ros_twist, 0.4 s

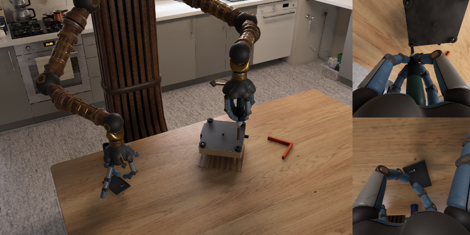R 649 -332 817, -1 0 -100, -76 -65 0, 16, tips 0 -18 163, 146 0 158, 0 18 163, -146 0 158. L 805 167 1062, 1 3 -100, -100 2 -1, 23, tips 0 22 178, 15 -4 177, -7 -21 177, -28 7 177. Base. Camera 1850 -609 1832, -78 36 -51, 44 90 -4

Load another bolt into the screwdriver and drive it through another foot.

right_twist: {linear: {x: 0.000, y: 0.000, z: 0.000}, angular: {x: 0.00, y: 0.00, z: 0.00}}
right_gripper: {position: 0.016}
right_thumb: {thumb_x: 0.000, thumb_y: 0.000, thumb_z: 0.000}
right_index: {index_x: 0.000, index_y: 0.000, index_z: 0.000}
right_middle: {middle_x: 0.000, middle_y: 0.000, middle_z: 0.000}
right_ring: {ring_x: 0.000, ring_y: 0.000, ring_z: 0.000}
left_twist: {linear: {x: 0.001, y: -0.002, z: -0.005}, angular: {x: 0.00, y: 0.00, z: 0.00}}
left_gripper: {position: 0.008}
left_thumb: {thumb_x: 0.000, thumb_y: 0.000, thumb_z: 0.000}
left_index: {index_x: 0.000, index_y: 0.000, index_z: 0.000}
left_middle: {middle_x: 0.000, middle_y: 0.000, middle_z: 0.000}
left_ring: {ring_x: 0.000, ring_y: 0.000, ring_z: 0.000}
cmd_vel: {linear: {x: 0.000, y: 0.000}, angular: {z: 0.000}}
